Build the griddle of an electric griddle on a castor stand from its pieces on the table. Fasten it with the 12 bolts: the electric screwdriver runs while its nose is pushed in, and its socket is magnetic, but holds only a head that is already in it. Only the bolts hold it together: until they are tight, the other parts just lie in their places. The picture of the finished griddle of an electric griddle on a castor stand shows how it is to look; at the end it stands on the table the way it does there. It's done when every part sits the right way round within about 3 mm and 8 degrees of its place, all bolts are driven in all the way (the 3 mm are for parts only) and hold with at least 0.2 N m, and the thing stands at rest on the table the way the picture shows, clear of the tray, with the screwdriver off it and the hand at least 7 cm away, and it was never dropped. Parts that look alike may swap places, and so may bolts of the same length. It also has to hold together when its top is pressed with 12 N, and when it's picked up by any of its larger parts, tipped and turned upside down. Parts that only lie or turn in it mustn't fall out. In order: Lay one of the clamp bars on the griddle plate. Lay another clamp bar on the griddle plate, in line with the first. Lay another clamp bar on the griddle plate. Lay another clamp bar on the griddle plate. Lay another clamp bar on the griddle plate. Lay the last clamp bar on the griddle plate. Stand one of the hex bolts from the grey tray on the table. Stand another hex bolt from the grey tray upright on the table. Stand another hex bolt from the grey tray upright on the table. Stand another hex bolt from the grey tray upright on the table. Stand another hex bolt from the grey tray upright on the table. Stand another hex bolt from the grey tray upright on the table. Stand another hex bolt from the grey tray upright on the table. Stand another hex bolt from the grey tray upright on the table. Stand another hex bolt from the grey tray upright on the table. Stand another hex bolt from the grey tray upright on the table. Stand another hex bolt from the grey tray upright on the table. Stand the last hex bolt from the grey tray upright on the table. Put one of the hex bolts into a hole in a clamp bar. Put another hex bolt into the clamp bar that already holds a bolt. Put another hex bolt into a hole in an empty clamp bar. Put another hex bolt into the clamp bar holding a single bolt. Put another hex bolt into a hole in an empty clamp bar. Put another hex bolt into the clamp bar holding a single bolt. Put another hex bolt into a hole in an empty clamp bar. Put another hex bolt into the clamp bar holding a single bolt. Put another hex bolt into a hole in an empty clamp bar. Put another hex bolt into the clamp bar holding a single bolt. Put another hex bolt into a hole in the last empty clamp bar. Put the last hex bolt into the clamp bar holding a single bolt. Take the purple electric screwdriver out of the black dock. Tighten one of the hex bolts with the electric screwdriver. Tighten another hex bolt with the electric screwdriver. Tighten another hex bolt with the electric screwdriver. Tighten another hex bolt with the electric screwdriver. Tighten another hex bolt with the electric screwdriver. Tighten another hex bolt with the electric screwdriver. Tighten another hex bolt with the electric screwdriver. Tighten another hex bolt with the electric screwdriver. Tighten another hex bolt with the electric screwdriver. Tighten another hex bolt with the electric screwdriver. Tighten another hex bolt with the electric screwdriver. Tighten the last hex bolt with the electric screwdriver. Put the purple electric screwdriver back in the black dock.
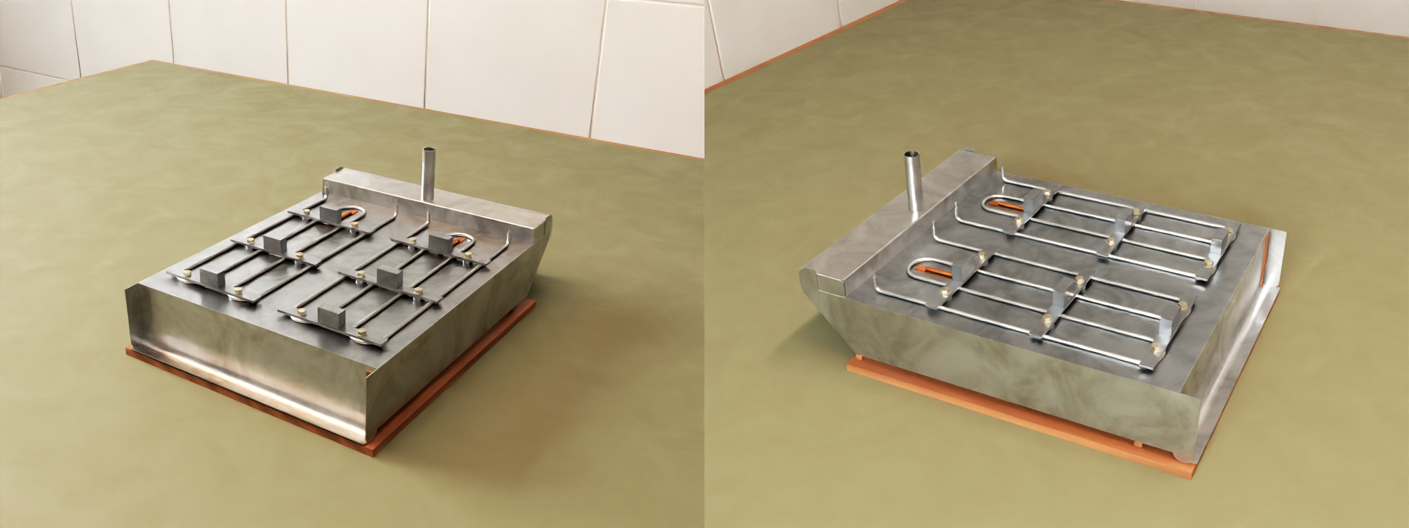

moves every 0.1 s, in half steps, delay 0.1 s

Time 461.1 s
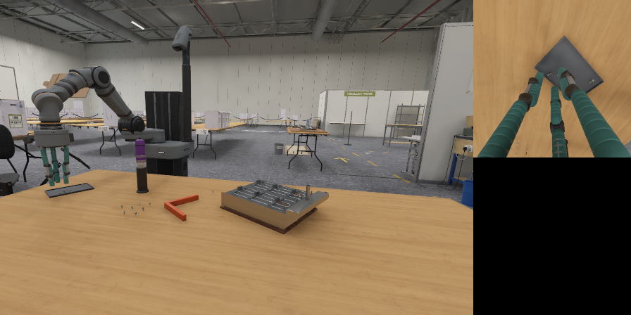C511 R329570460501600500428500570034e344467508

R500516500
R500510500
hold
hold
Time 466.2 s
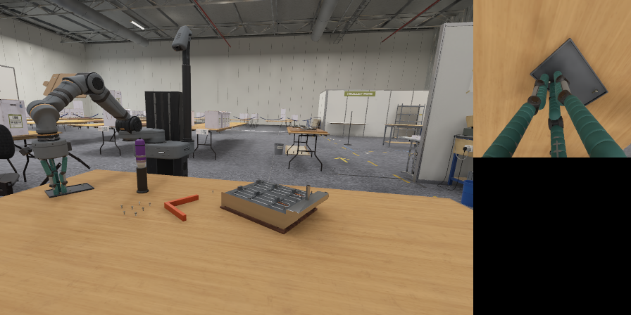C511 R329579460502600506424498565014e341474504

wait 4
R500502500500500500495
hold
hold
hold
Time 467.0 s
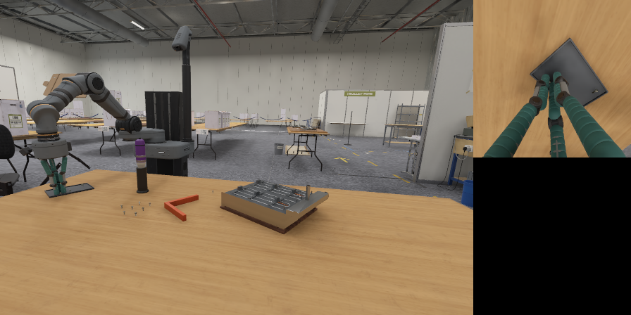C511 R329579460502600506424498565010e341474504

hold
hold
hold
hold
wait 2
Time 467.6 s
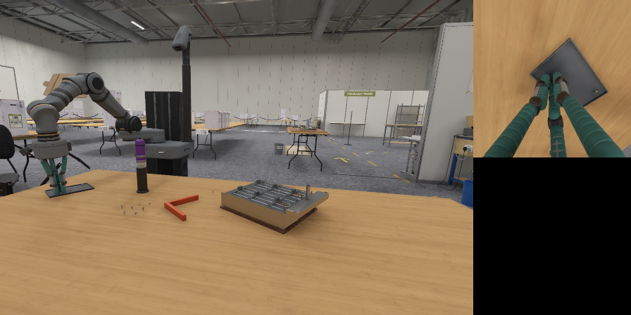C511 R329579460502600506424498565009e341474504

hold
R500498500
R500492500
R500484500
R500476500
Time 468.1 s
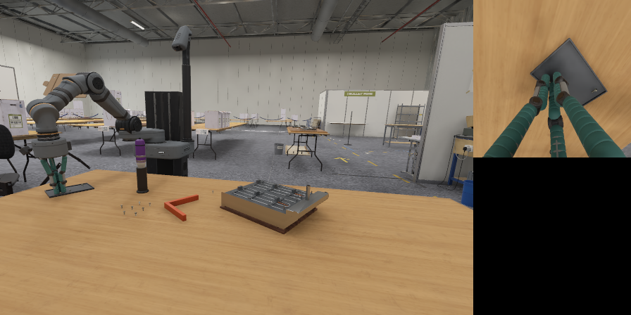C511 R329577460502600506424498565009e341473504

R500470500
R501468498501502498500e495492514
R507474498500506497500
R512486497499512494500
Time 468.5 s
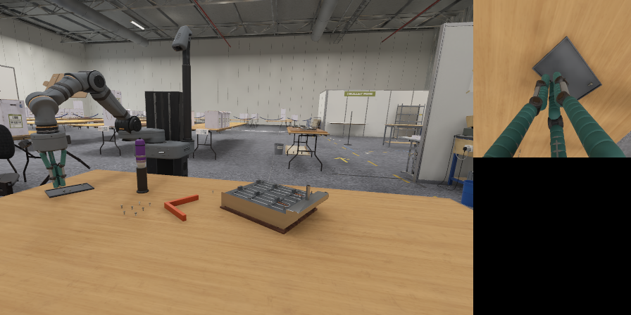C511 R329571460503600506425498566009e340471507

R521494496499520492500
R526498492498526489500
R529500492501530486500
R532500491502532484500
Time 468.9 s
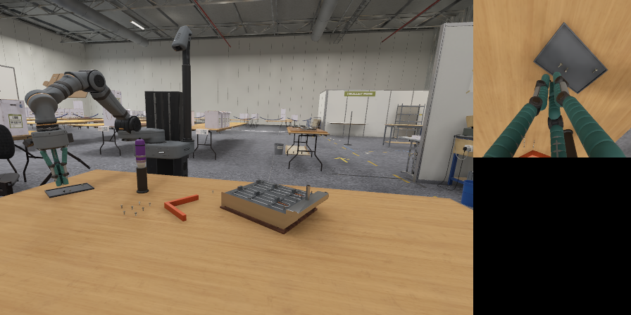C511 R334570459510599504436503577009e340471507

R533502492502534484500
R533502492502534484500
R533500492502534484500
R535500494505534484500
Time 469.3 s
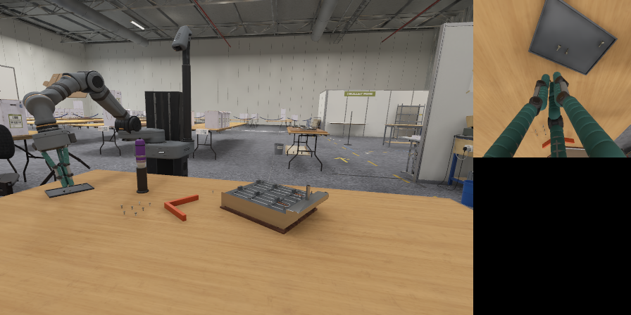C511 R342570457524597501462508592009e339472506

R535500494506534482500
R536500492508532483500
R534500491508532483500
R534500491509532482500
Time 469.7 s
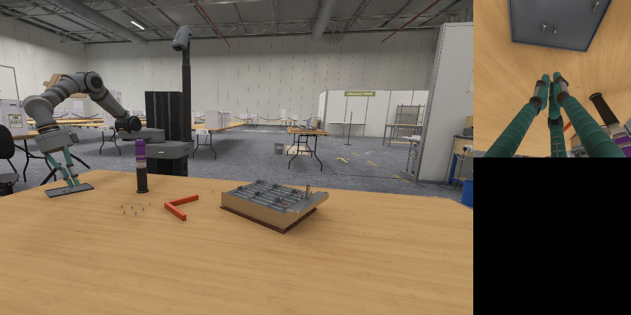C511 R350570455536593499488506599009e338473505

R533500492509532482500
R533500490510532483500
R534502491512532481500
R533502492512530481500
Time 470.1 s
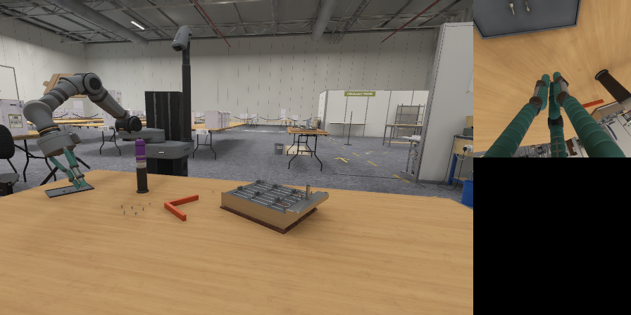C511 R358570453548587496513498599009e338475504

R533500492513530482500
R533500492514528481500
R536502492514528481500
R534502491516528482500
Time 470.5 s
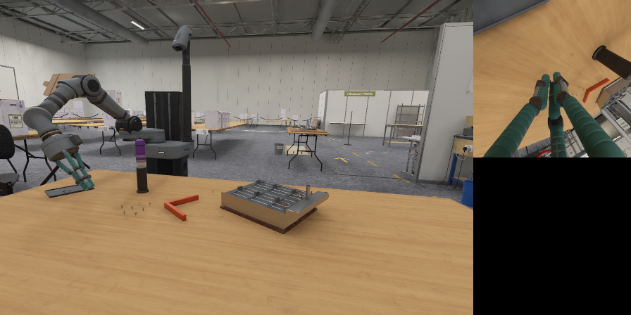C511 R365570451559580493533484593009e337477502

R533500492517528480500
R533500492517528480500
R535500494518526479500
R536502492520524480500
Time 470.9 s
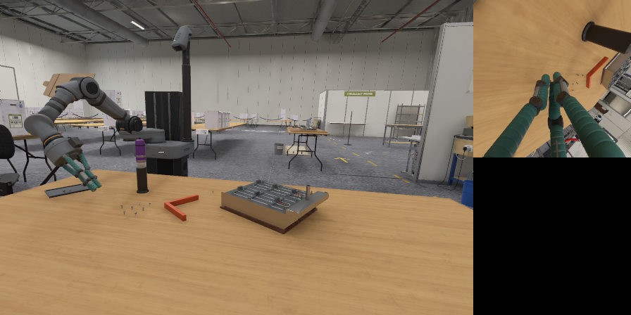C511 R373570449569572490548465581009e337480499

R533502490520524480500
R534500491520524480500
R533500492521524478500
R534500491523522480500
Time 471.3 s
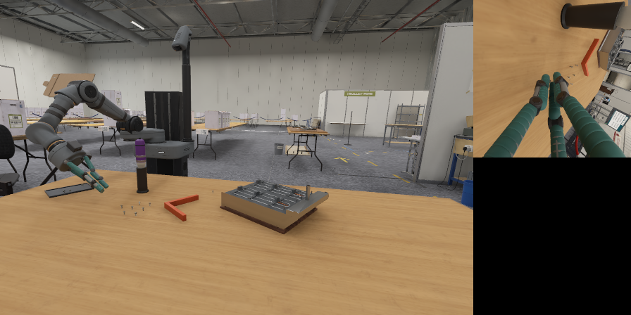C511 R380571447577562488554446564009e337484496

R534500491523520480500
R536502492523520480500
R534502491524520478500
R534500491524520478500
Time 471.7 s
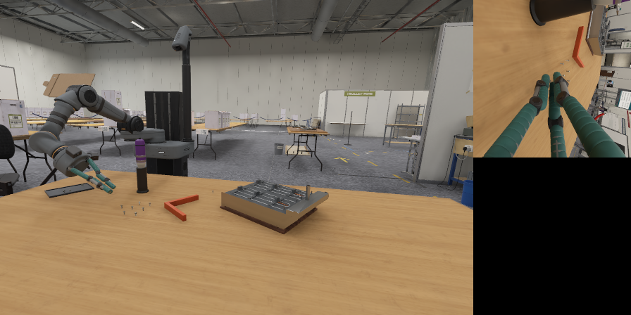C511 R387571445584553486553429547009e338488494

R533500492524518478500
R535500494526516479500
R534500491526516479500
R536502492527514478500
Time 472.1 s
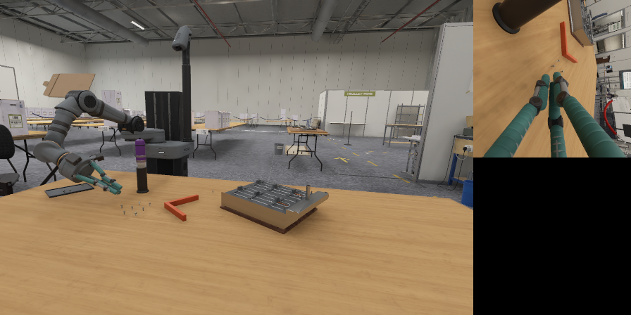C511 R396571443590540484543412522009e340495490

R533502492527514478500
R530502493523512480500
R525502494519510484500
R519502494515506486500
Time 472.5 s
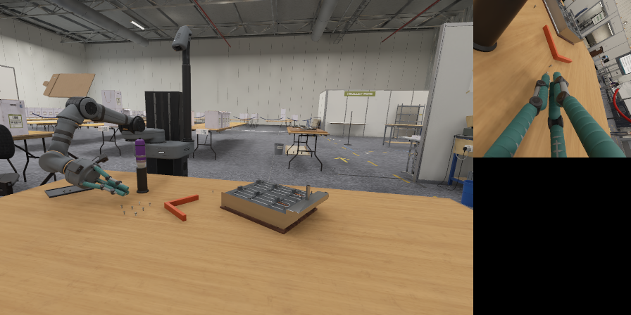C511 R402571442594530482531405504009e341500487

R512508497512504491500
R507518500
R503524500501502498500
R501522498
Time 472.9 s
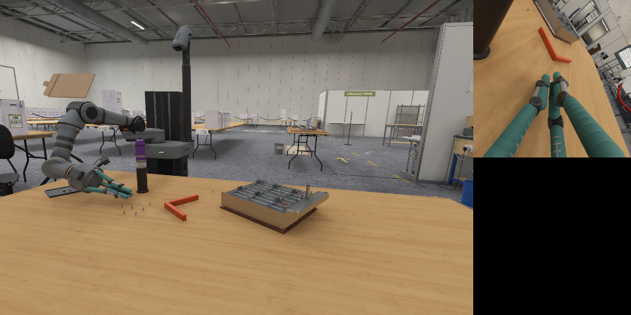C511 R404575441595526482526404496009e343506486

R500516500
R500510500
R500506500
hold
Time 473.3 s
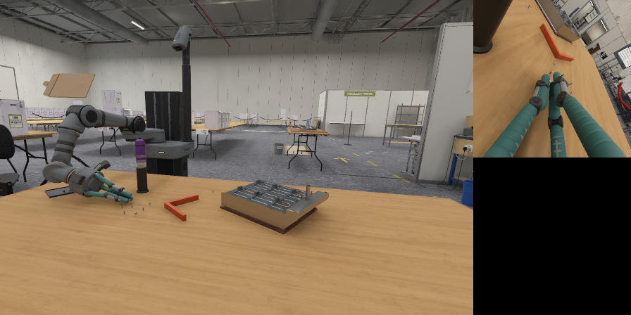C511 R404577441595526481526403496009e343508485

hold
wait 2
R500502500
hold
R500504500
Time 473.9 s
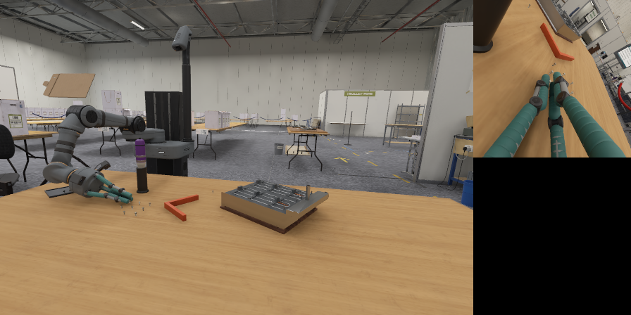C511 R404578441595526481526404496009e343508485

hold
R499502502
R499502502
R498504499
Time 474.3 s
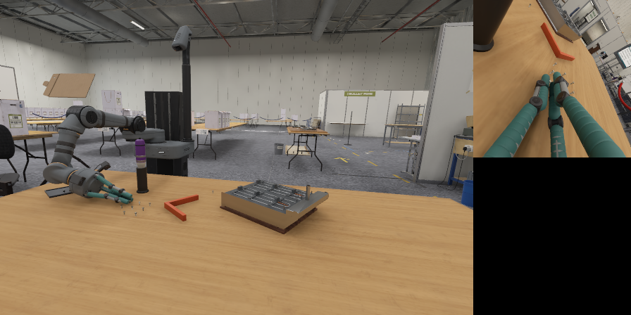C511 R404578441595526481526403496009e342509485

hold
R500500500
hold
hold
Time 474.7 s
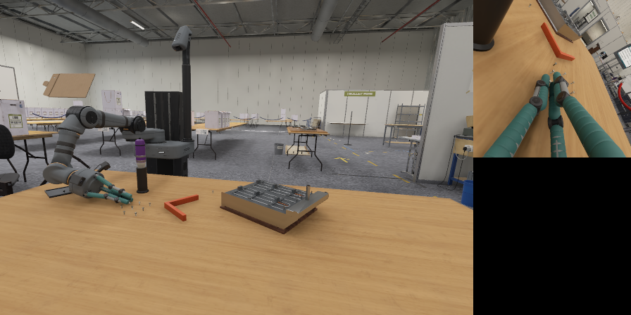C511 R404578441595526481526403496009e342509485

hold
hold
hold
R500500500500500500504
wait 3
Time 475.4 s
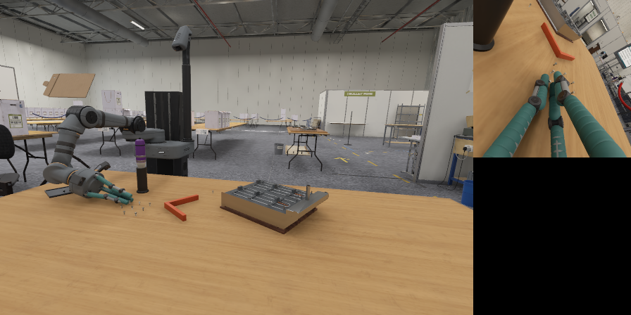C511 R404578441595526481526403496014e342509485

R498500499
R496498499
R492496501
R485494504
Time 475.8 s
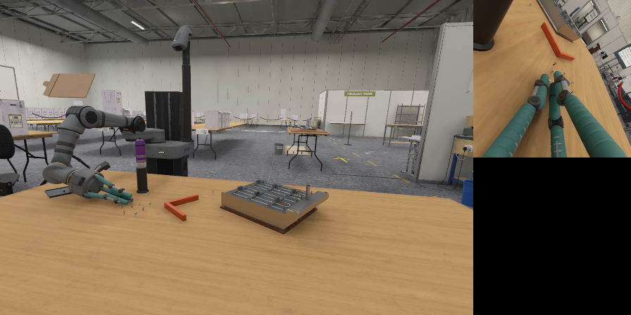C511 R404578441595526481526404496013e342509485

R485490504500500500520
R486484502
R490482503
R493484502
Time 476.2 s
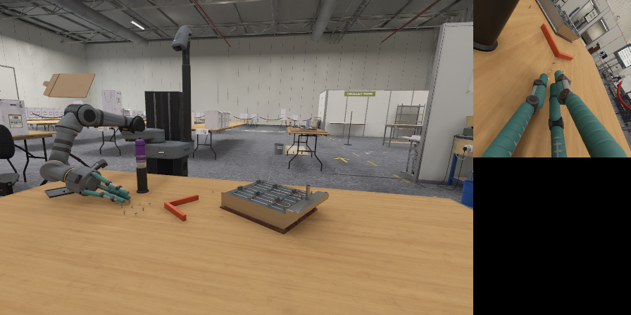C511 R400575442595526481526404496027e340506486

R496490499
hold
hold
hold
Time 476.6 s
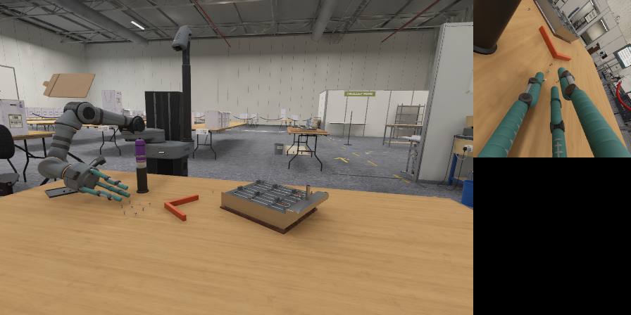C511 R400574442595526481526404496034e339505487

hold
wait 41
R499496502
R499490502
R499484502
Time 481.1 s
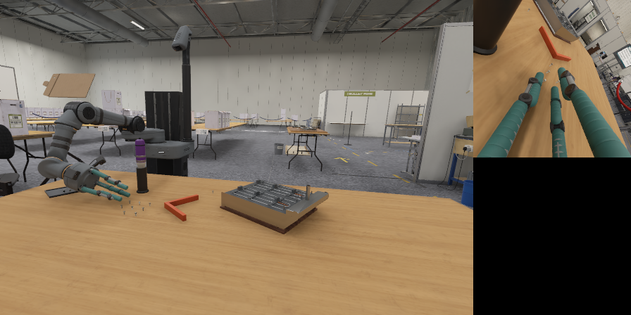C511 R400573442595526481526404496034e339504487

R497482500496498502500
R495486504494496505500
R488492509488496509500
R483498512483494512500
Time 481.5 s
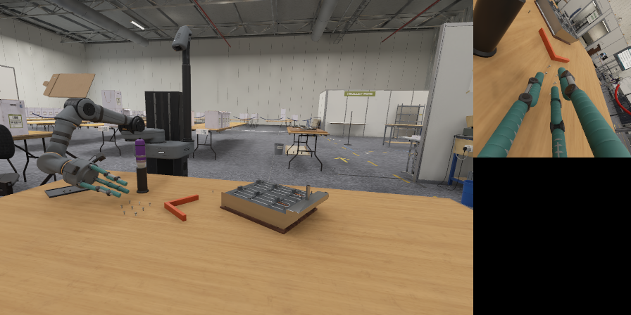C511 R398570443594529481530405501033e339499488

R476500515478490516500
R472500517474488521500
R470498517472488521500
R470498520472486521500
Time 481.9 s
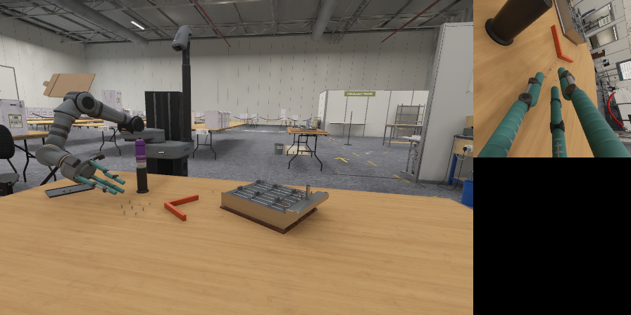C511 R392569447590539482542412522033e337492492

R471498518474484521500
R474498518474484521500
R471500518474484521500
R471498518474482521500
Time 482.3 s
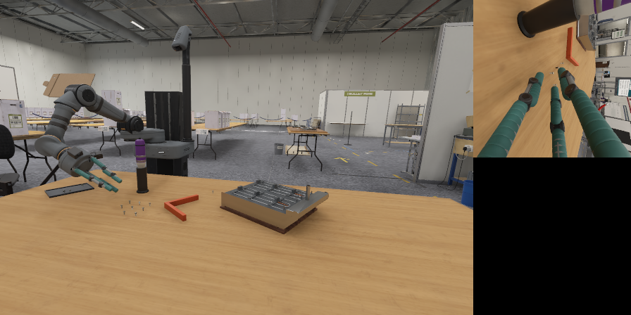C511 R387569450586548483551424541034e336487495

R471498518476482522500
R473498520476480522500
R471498518477480520500
R471500518477478520500
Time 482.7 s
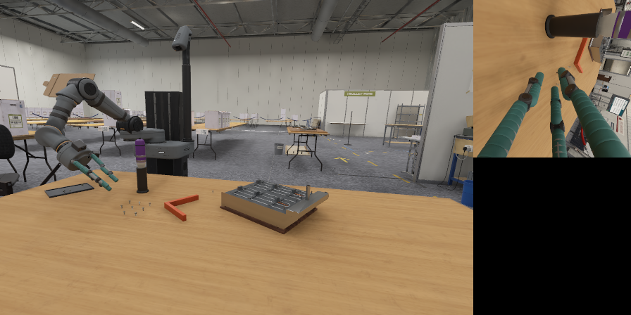C511 R380569455578560484554446564033e335478501

R471500518477478520500
R471498518480478520500
R471498518480476520500
R471500518480476520500
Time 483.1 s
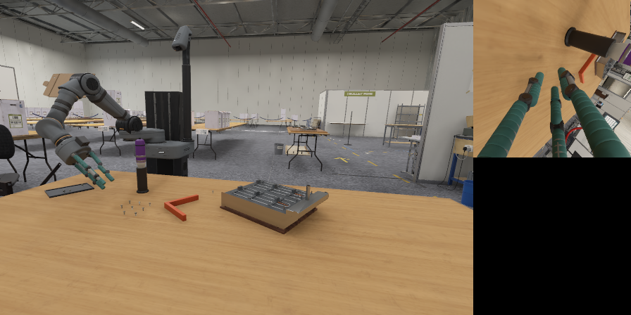C511 R373568459571569486549466581034e335473506

R471500518480476520500
R471500518480474520500
R471500518483474520500
R471500518484474521500
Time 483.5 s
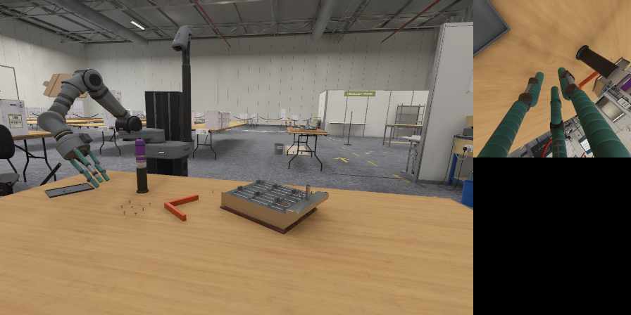C511 R367568463562577488536486592033e336469510

R471500518484472521500
R472500517484472518500
R472500517486472519500
R473500520486472519500
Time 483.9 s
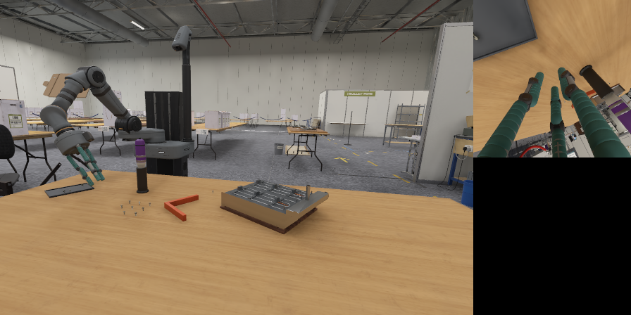C511 R361568467552585490516502599034e337465514

R473498520487470518500
R471498518488470519500
R470498517490470520500
R471500518491470518500
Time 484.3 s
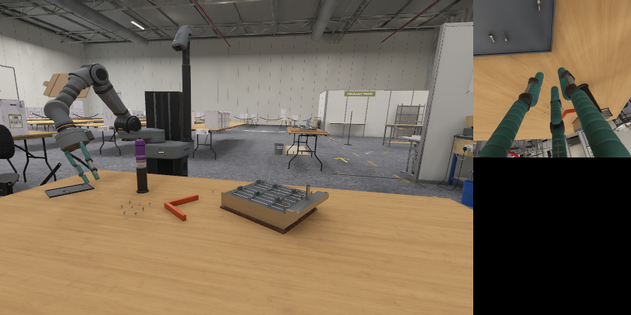C511 R354568472542591492492512599034e339462518

R471500518491468518500
R471500518491468518500
R474500518492468517500
R473500520494468518500
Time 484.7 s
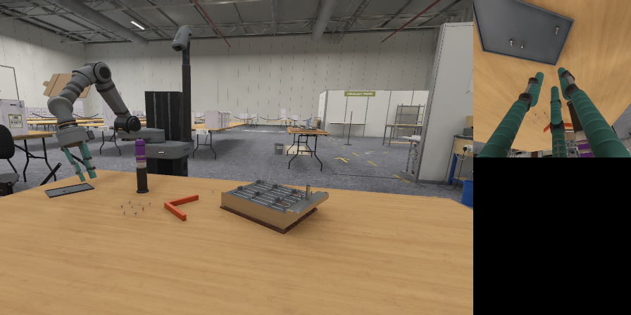C511 R348568476531595494467517593033e340459522

R471500518494468518500
R471500518495468516500
R471498518497466518500
R471498518497466518500
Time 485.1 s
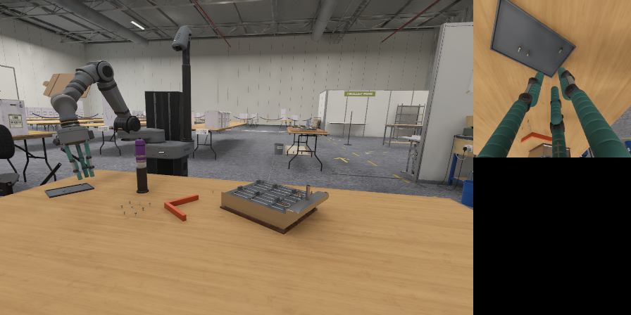C511 R342568480519598496442514581034e341457525

R473500520500468517500
R473502520500468517500
R474502515501468516500e495498514
R476500515502470514500
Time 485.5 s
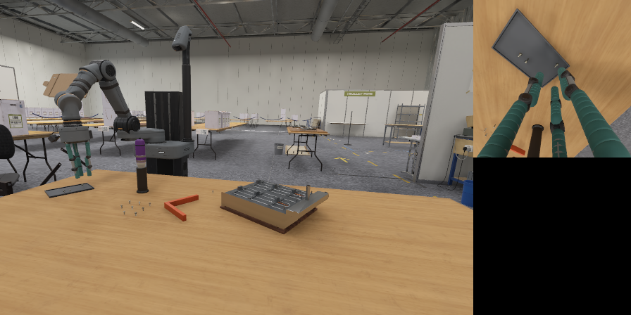C511 R336568484507600499423506563034e342456528

R478500513502476511500e489502514
R486504509501482508500
R491512508501490506500
R496520505500494503500
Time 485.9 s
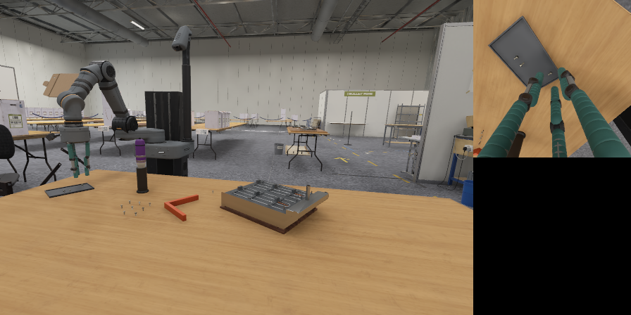C511 R332569486500600500414500552034e340457530

R499524502
R498520499
R500514500
R500508500
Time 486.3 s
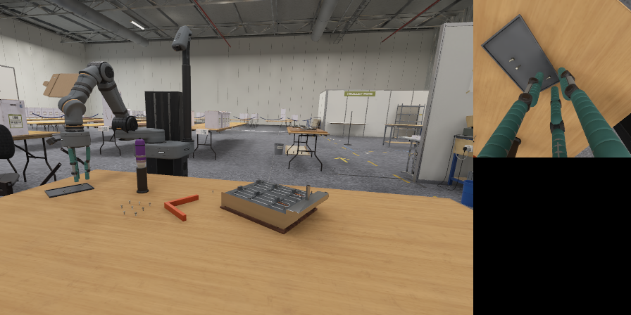C511 R332573486500600500414500551034e340458527

hold
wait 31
R500500500500500500480
hold
hold
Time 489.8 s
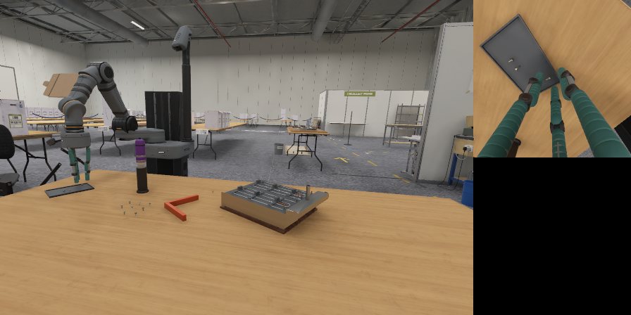C511 R332574486500600500414500551030e340458527

hold
hold
hold
hold
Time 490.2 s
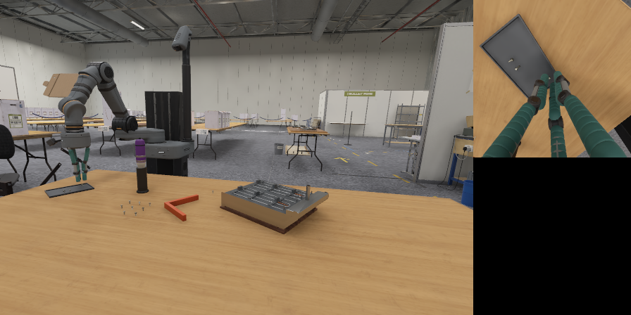C511 R332574486500600500414500551014e340458527

R500502500504502501500
R500506500508506499500
R501510498511508498500
R503512500512506501500
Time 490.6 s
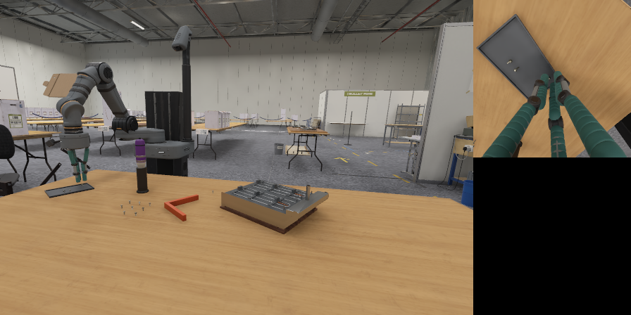C511 R332575486501600506416498554013e340460523

R502512501507504500500
R500512500
R499510502
R500508500
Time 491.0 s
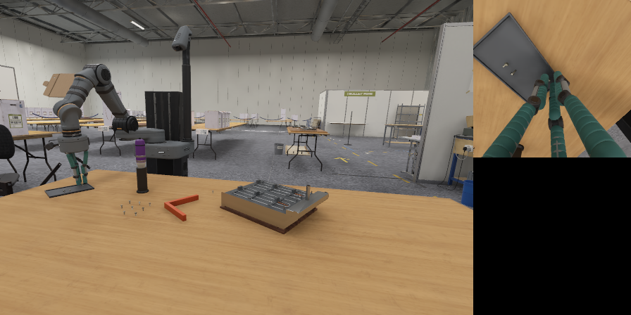C511 R332578486501600509417496555013e339462520

hold
R502502501
hold
hold
